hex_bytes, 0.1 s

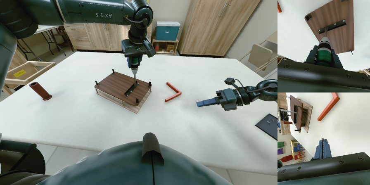R 293 352 274, -73 65 22, 69 69 23, 2. L -24 225 429, -14 94 31, -91 0 -41, 37. Base. Head 6 45. Camera 442, 0 71 71, 100 0 0

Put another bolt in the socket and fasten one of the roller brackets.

7F471D8BC87E85967FFFF800800800800800800FEF800800800800800
